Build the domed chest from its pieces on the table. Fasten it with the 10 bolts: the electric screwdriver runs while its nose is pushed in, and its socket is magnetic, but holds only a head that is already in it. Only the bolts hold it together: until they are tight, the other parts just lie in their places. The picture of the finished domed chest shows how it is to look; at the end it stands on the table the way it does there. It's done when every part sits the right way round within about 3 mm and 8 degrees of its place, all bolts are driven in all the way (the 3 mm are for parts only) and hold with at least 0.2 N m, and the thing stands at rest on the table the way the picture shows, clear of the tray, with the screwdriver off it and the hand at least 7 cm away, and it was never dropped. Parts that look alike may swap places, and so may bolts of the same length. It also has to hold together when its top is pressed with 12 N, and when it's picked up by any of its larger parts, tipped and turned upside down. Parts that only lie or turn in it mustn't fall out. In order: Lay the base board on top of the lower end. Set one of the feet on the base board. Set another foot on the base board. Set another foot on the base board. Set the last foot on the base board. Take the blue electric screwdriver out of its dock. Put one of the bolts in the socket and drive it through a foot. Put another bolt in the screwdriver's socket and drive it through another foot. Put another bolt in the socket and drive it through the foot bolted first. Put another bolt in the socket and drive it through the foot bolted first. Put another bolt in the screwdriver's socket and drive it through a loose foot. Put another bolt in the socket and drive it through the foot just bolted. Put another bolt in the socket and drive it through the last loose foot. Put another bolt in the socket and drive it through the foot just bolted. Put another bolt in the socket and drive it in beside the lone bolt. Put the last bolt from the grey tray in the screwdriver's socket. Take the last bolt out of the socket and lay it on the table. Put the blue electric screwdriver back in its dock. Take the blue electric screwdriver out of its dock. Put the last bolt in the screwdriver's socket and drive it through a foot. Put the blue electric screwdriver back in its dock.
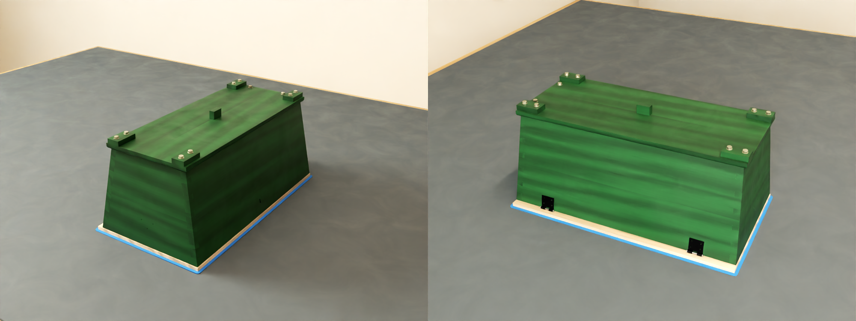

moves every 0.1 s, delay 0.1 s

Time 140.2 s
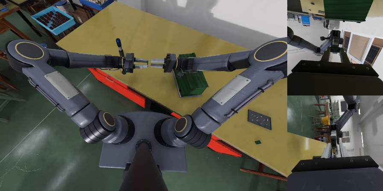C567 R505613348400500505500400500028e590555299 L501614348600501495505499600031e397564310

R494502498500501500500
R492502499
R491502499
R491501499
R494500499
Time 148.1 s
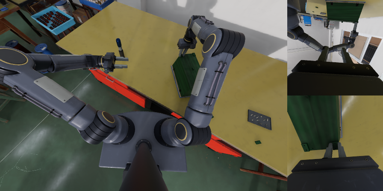C567 R568643393500600500401500489017e561560319 L471614349600501495505500600043e390560299

R500502498
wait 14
R500501498
R500500498
R500499498
R500498498
hold
R500499499
R500501499
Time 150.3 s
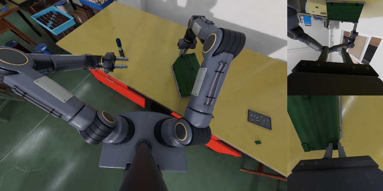C567 R568643393500600500401500489017e561560319 L471614349600501495505500600043e390560299

R500502499
R500502499
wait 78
R500502499500500500514
R500502499500500500510
hold
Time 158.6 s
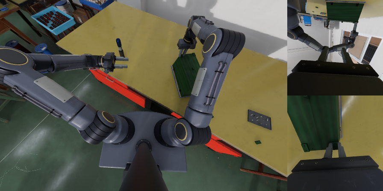C567 R568643393500600500401500489017e561560319 L471614349600501495505500600043e390560299

hold
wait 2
R500499499
R500494499
R500487499
R500478499
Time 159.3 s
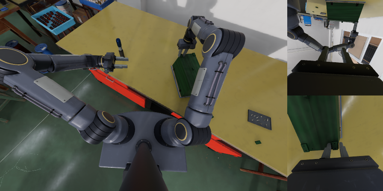C567 R568643393500600500401500489027e561560319 L471614349600501495505500600043e390560299

R500476499
R501481499
R501489499
hold
hold
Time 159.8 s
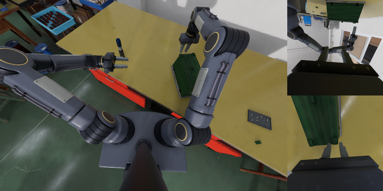C567 R568634393500600500401500489027e561557317 L471614349600501495505500600043e390560299

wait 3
B500500499
B500499491
B499496478
B498494464
R502499498 B497492451
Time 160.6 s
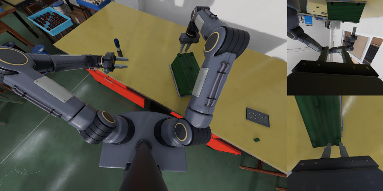C567 R570633392501600500400501491027e563557316 L473614349600501494506500600043e392560300

B497490441
B496489433
B496488429
B496488429
B496489429
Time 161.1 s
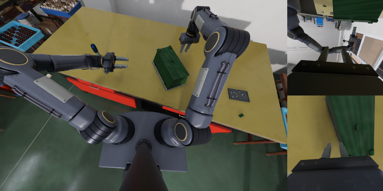C567 R576634395500600500400500491027e568557319 L479614353600501493507500600043e397561304

B496490436
B497491443
B497492453
B498494466
B499497481
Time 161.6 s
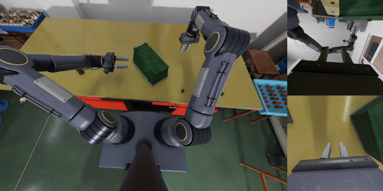C567 R573635396500600500400500490027e565558319 L476615353600501494506500600043e394562303

hold
hold
hold
hold
hold
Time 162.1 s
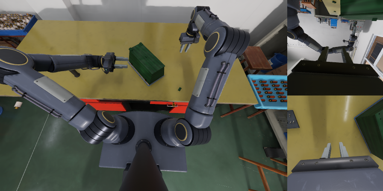C567 R575633394500600500401500489027e568557318 L478614350600501495505500600043e397561300

hold
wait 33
R500497498
R500492497
R500488493500502500504
R500488484500506500500
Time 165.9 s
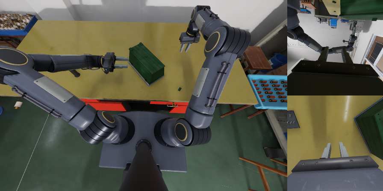C567 R575632393500600500401500490027e568557317 L478614350600501495505500600043e397561300

R500495473500510500500
R501510464500513500500
R502522458500515500500
R501528456500516500497
R500529456500516500500
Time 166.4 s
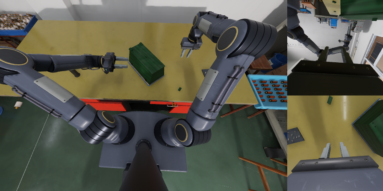C567 R575634379500600500400500509031e569546306 L478614350600501495505500600043e397561300

R501530457500516500500
R503531457500516500500
R503531456500515500500
R502531458500515501500
R502534461500514501500
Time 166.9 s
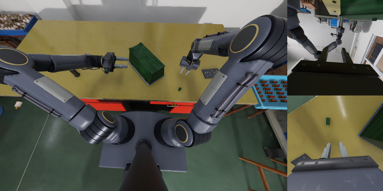C567 R576652355501600500408501539028e570540297 L478614350600501495505500600043e397561300

R502535467500512500500
R501535475499509500500
R500531484500505500500
R500522492500503500500
R500511497
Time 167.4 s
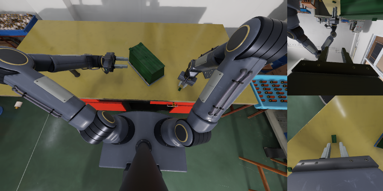C567 R576670340500600500417500556028e570543302 L478614351600501495505500600043e397561300

R500504499
R500501499
hold
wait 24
R500500498
R500501498
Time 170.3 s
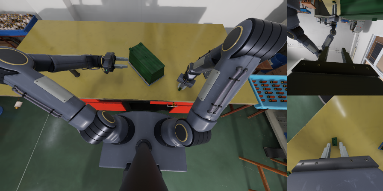C567 R576674339500600500418500557028e570545304 L478614351600501495505500600043e397561300

R499503497
R499504496
R499506497
R500507497
R500506498
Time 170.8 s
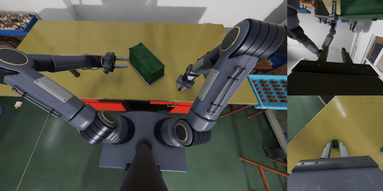C567 R576676338500600500418500557028e570546306 L478614351600501495505500600043e397561300

R500503499500499500472
R500501499
hold
hold
hold
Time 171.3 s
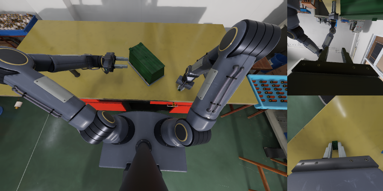C567 R576678338500600500417500556017e570547307 L478614351600501495505500600043e397561300

hold
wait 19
R500495499
R500487500
R495476501500497500500
R488466503500493500500
